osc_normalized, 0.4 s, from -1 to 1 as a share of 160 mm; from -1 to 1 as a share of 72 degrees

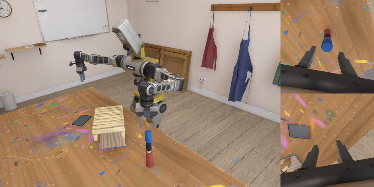R 381 -329 283, 0 0 -100, -63 -77 0, 46. L 427 556 270, 1 0 -100, -75 66 -1, 58. Base. Camera 992 1244 868, -55 -72 -42, -77 63 -6

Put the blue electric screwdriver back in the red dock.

[0.000, 0.000, 0.000, 0.000, 0.000, 0.000, 0.16, -0.004, -0.001, 0.059, 0.000, 0.000, 0.000, -0.06, 0.000, 0.000, 0.000]
